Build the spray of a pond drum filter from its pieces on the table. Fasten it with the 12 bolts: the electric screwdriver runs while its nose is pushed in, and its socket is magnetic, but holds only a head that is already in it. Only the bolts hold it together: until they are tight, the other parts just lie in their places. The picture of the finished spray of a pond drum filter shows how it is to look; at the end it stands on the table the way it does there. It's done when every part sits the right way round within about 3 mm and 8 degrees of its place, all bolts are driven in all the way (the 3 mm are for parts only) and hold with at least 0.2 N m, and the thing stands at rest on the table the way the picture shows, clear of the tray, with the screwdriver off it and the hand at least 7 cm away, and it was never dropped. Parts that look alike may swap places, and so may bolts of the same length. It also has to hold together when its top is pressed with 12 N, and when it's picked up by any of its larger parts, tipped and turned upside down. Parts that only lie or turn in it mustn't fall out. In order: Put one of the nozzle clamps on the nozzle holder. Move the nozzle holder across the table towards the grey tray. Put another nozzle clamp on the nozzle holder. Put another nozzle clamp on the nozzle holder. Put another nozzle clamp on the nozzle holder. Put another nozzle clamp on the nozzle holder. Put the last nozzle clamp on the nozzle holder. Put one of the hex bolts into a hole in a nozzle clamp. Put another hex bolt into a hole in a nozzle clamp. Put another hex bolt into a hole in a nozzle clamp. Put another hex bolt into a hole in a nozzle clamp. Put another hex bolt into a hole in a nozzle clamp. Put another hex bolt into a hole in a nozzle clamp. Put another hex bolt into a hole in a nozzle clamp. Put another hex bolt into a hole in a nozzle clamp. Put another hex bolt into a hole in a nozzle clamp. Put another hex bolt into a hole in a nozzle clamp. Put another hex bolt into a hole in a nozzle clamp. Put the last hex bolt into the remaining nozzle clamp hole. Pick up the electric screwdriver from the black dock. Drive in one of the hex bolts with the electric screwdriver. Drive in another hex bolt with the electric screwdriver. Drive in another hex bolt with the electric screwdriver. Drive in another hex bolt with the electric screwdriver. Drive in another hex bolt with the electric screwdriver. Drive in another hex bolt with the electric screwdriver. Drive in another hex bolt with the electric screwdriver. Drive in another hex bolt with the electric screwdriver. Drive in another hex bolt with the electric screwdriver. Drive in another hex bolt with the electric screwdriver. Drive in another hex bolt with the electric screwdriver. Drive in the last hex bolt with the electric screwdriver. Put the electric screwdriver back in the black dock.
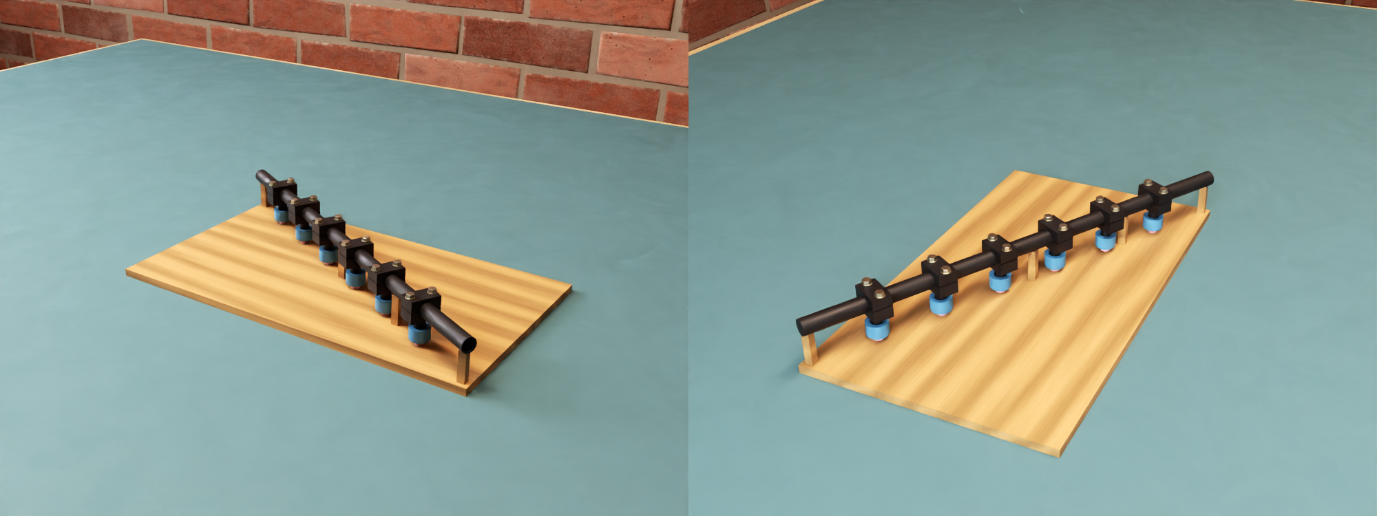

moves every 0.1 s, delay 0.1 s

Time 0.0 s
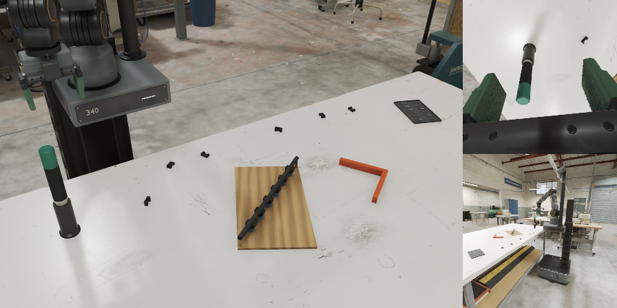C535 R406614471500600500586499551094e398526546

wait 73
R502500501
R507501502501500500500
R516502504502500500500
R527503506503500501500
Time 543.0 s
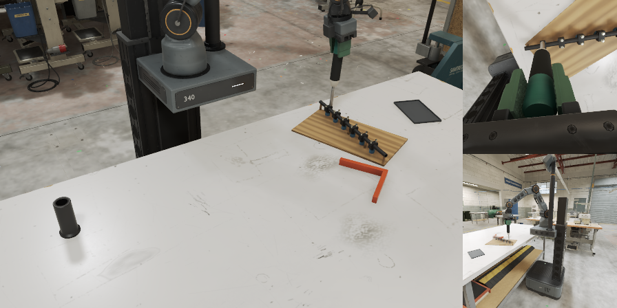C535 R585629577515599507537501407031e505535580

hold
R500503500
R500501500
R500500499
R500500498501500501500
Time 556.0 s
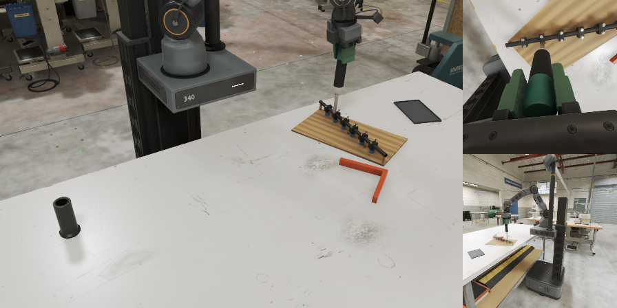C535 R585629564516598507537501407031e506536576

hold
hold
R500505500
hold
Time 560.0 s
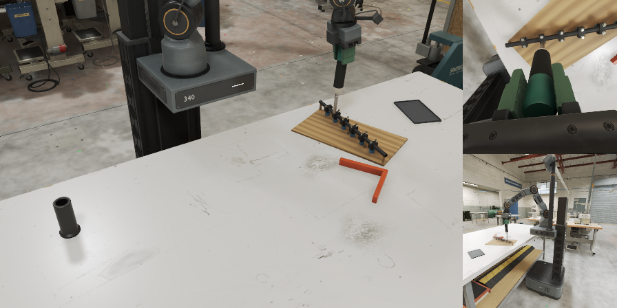C535 R585629564516598507537501407031e506537576

hold
hold
hold
R500504500
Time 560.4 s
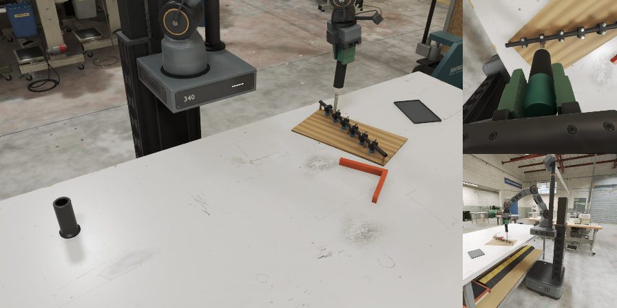C535 R585629564516598507537501407031e506537576

R500503500
R499502500
R499502500
R500501500
R500501500
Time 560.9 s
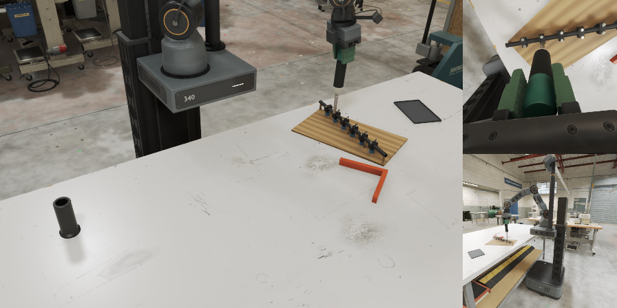C535 R585629564516598507537501407031e506536576

R500501500
R499500500
hold
R500501500
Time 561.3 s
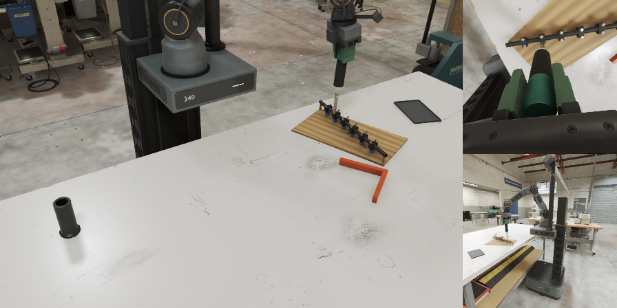C535 R585628564516598507537501407031e505536576

hold
hold
hold
hold
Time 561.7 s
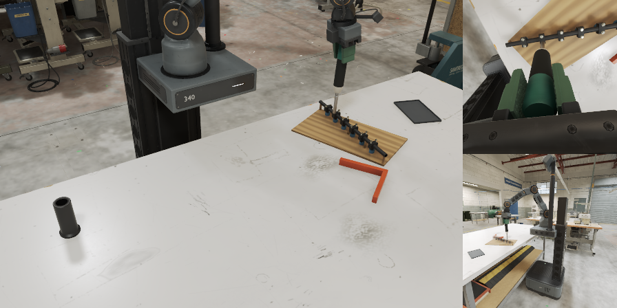C535 R585628564516598507537501407031e505536576

hold
hold
R500502500
R500503499
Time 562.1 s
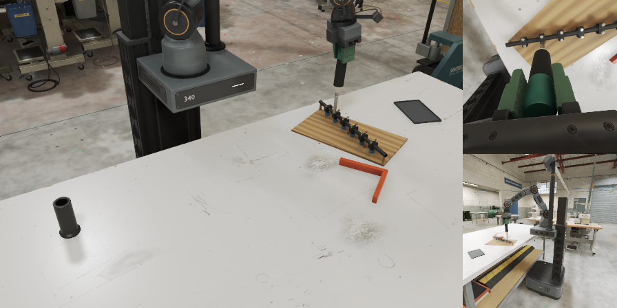C535 R585628564516598507537501407031e505536576

R500504499
hold
hold
hold
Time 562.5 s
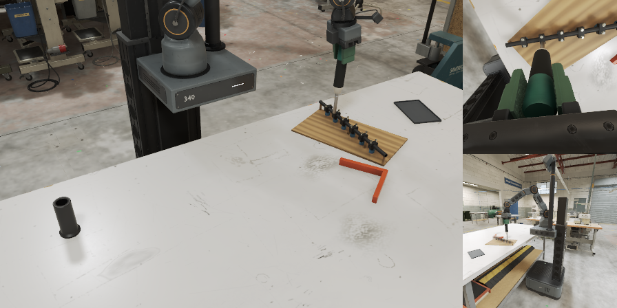C535 R585629564516598508538501407031e506536575

R501503499
hold
hold
hold
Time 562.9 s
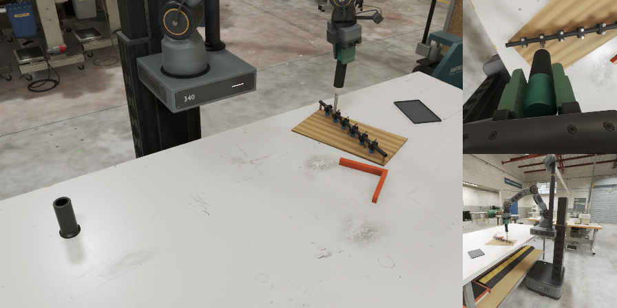C535 R585629564516598508537501407031e506536575

hold
hold
hold
hold
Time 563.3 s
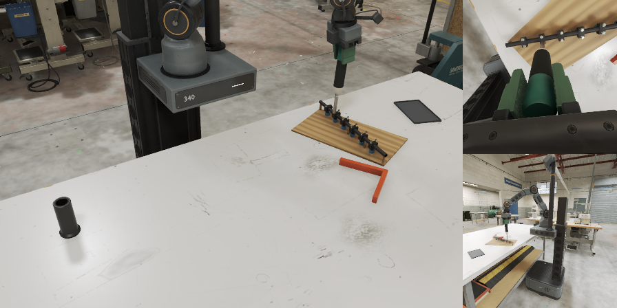C535 R585629564516598508537501407031e506536575

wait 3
R500501500
R500500500
R500499498500500500500
R499499496502500500500
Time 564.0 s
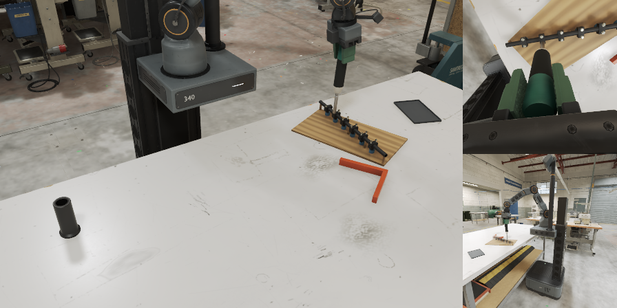C535 R585629564516598508537501407031e506536576

R498500489506500499500
R497501482510500499500
R498502478513501498500
R498504477514500498500
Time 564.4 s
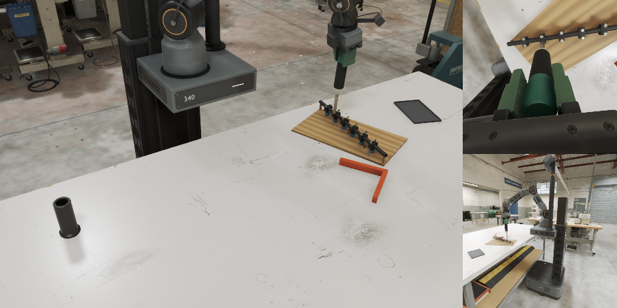C535 R584629558518596521538513408031e506537572

R497505477513500498500
R497506477513501498500
R498505482510501498500
R499501488506500498500
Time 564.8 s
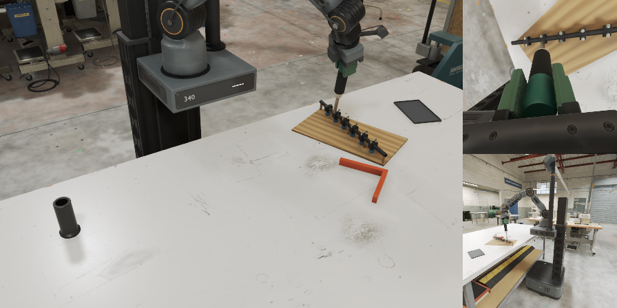C535 R583631549520589541538532413031e509541562

R500496494502500499500
R500491498
R502490504498500501500
R506491510494499503500
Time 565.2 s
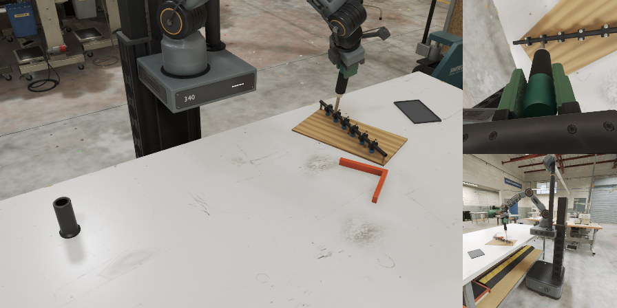C535 R583629547521587544538534414031e509542560

R511491520488499505500
R514489530483500506500
R511489534481500503500
R507491532483500500500
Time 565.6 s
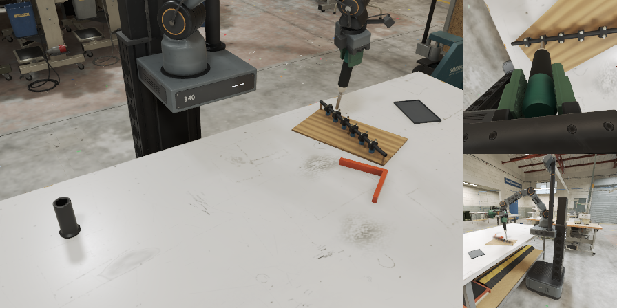C535 R588625557514596525537518409031e509540567

R503493523487500498500
R500495514492500498500
R499497507
R499498503499500500500
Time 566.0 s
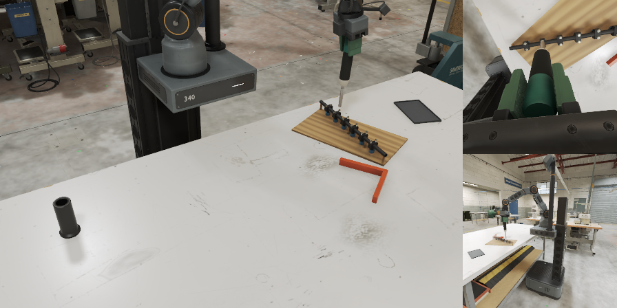C535 R589623566516598508537501407031e506537576

hold
hold
hold
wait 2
R500499500499500500500
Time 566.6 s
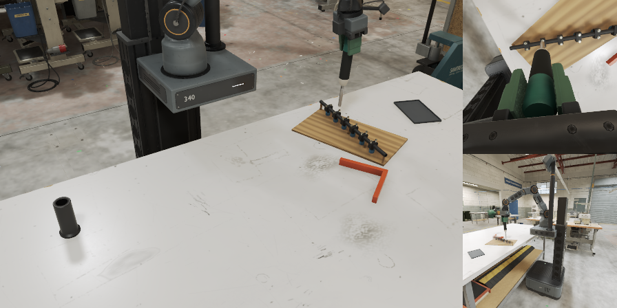C535 R589623566516598507537501407031e506536576

hold
hold
R499499500
hold
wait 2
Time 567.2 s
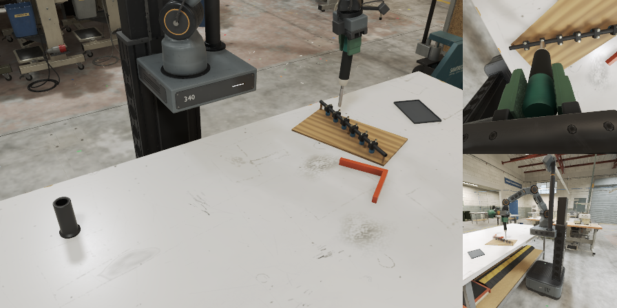C535 R589623566516598507537500407031e506536577

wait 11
R500500500
R500502499
R501503499
R501504500501500500500
R501503501
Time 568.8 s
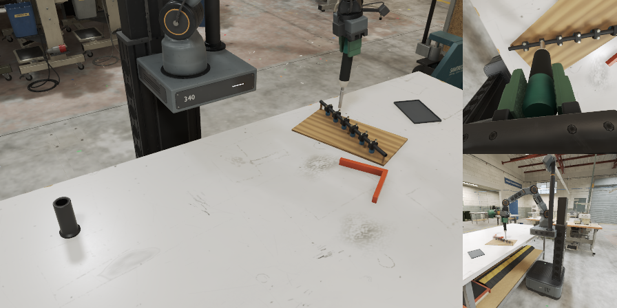C535 R589625566516598507537500407031e507537576

R500503500
R500503500
R500503500
R500503501
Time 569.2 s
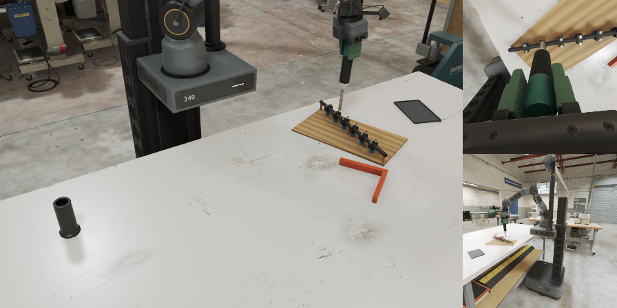C535 R589627566516598507537501407031e508537576

R500502500
R500502500
hold
hold
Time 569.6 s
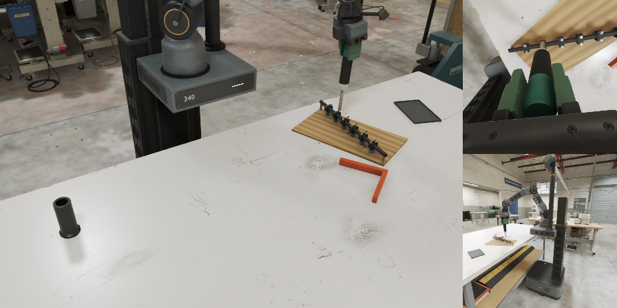C535 R589627566516598507537501407031e508538576

hold
hold
hold
R500502500
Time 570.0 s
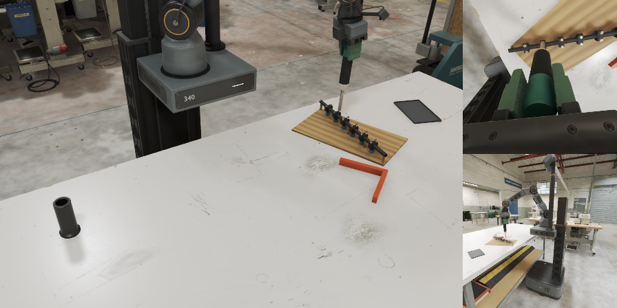C535 R589627566516598507537501407031e508538576

R500503500
R500504500
hold
R500504500
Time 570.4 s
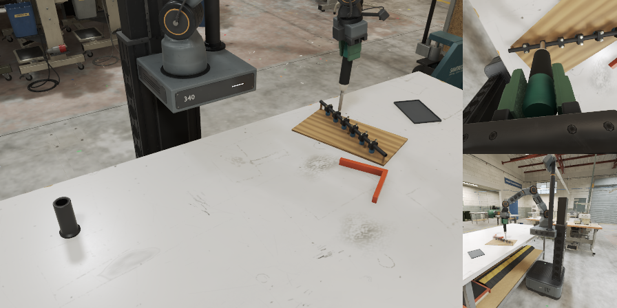C535 R589627566516598507537501407031e508538576

hold
hold
hold
hold
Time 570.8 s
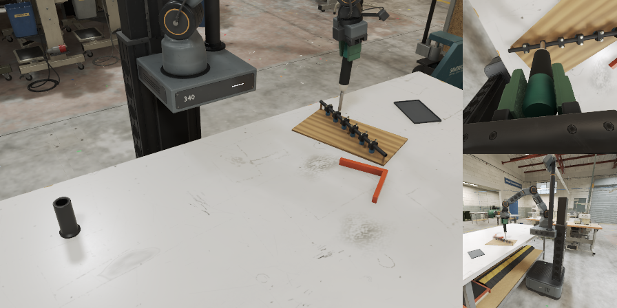C535 R589628566516598507537501407031e508538576

hold
hold
hold
R500504500
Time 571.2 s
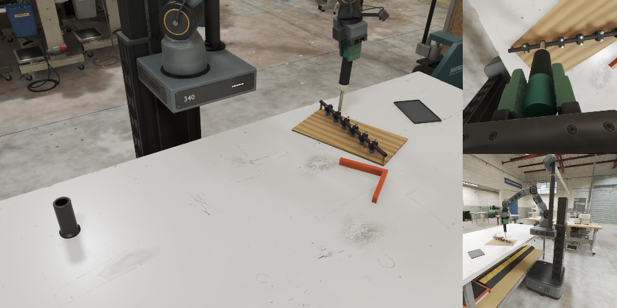C535 R589628566516598507537501407031e508538576

hold
hold
R500504500
hold
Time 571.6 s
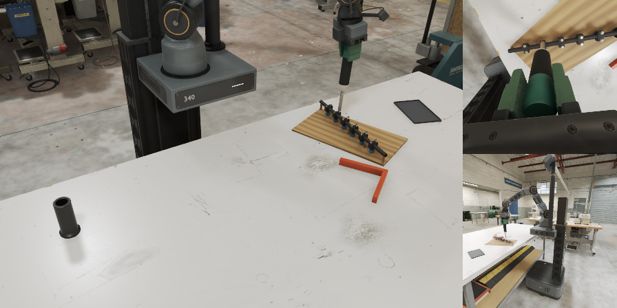C535 R589628566516598507537501407031e508538576

hold
R500504500
hold
R500504500
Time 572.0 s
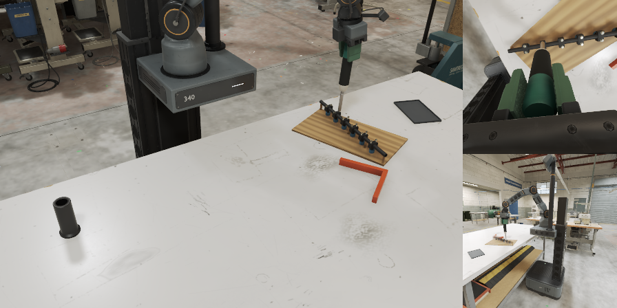C535 R589628566516598507537501407031e509538576

hold
R500504500
R500504500
hold
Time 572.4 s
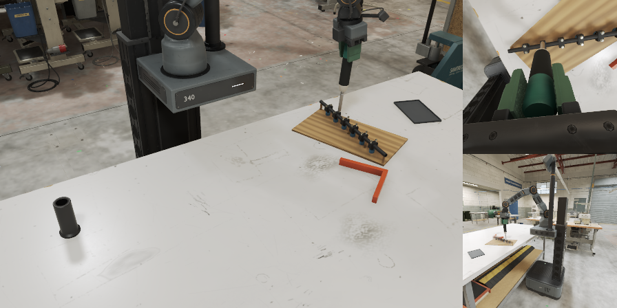C535 R589628566516598507537501407031e509538576

hold
R500504500
hold
hold
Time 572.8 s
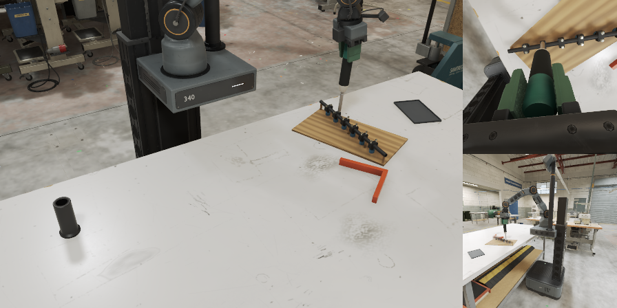C535 R589629566516598507537501407031e509538576

R500505500
hold
hold
hold
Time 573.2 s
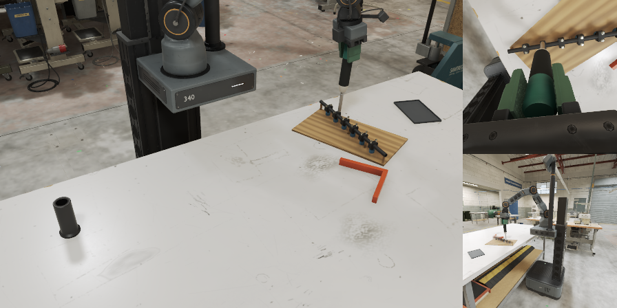C535 R589629566516598507537501407031e509538576

hold
hold
hold
hold
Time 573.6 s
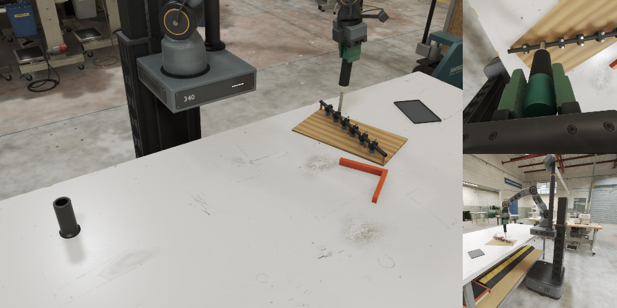C535 R589629566516598507537501407031e509538576

hold
hold
R500504500
hold
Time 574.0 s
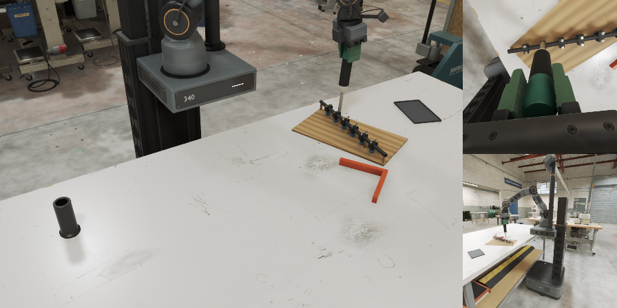C535 R589629566516598507537501407031e509538576

hold
hold
R499505500
hold
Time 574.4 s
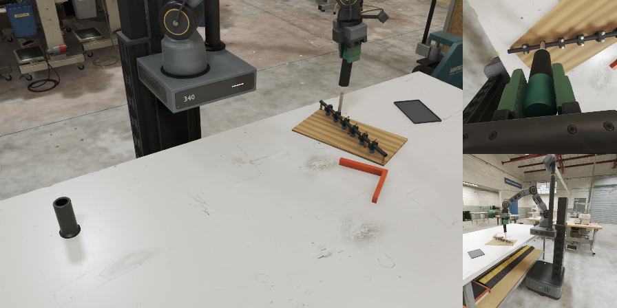C535 R589629566516598507537501407031e509538576

R500504500
hold
hold
hold
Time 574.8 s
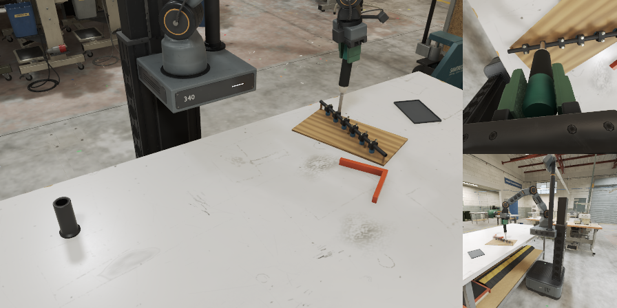C535 R589629566516598507537501407031e509538576

R500505500
hold
R500504500
hold
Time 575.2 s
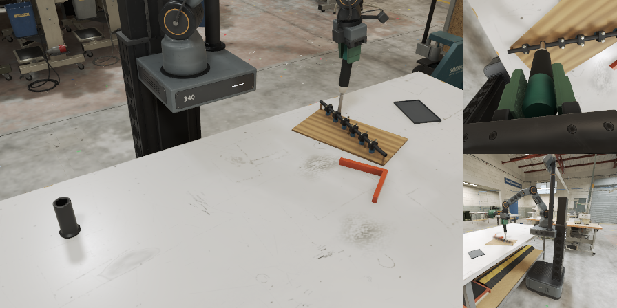C535 R589629566516598507537501407031e509538576

hold
hold
hold
hold
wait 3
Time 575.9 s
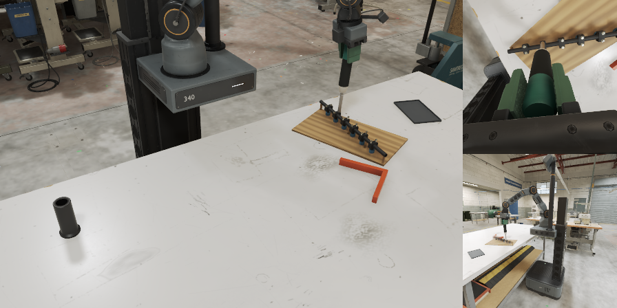C535 R589629566516598507537501407031e509538576

hold
hold
hold
hold
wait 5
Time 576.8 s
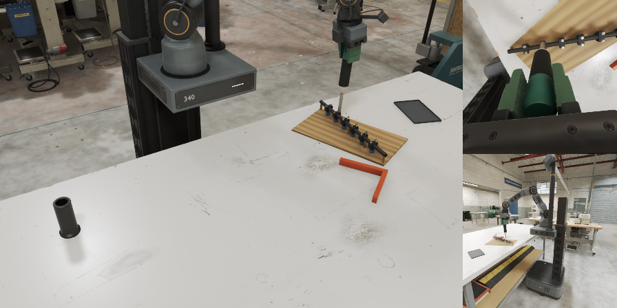C535 R589629566516598507537501407031e509538576

hold
hold
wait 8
R500503500
R500502500
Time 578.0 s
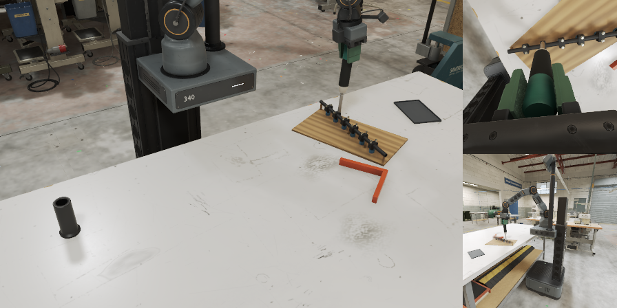C535 R589629566516598507537501407031e509538576

R500500499
R499500498
R499500495503500499500
R498501488507500499500
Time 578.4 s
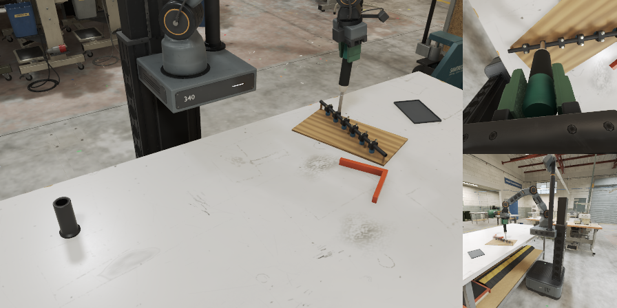C535 R589628566516598508537502407031e509538576

R498502482510500499500
R497503479512500498500
R496505479512500498500
R496505478512501498500
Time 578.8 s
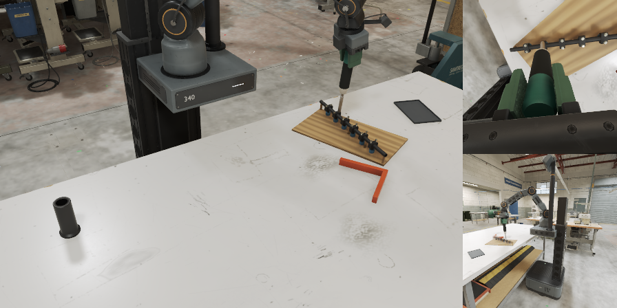C535 R588629558518595526538517409031e509539570

R497506479512501498500
R497507481511500498500
R498505485508500498500
R499499493503500499500
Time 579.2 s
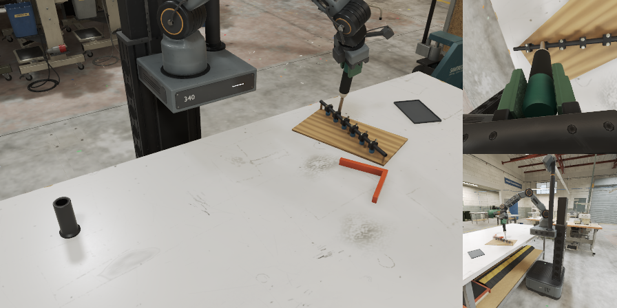C535 R587631549521587543538534414031e511543561

R501494498
R502491501497500501500
R504490504495500502500
R508489509489500504500
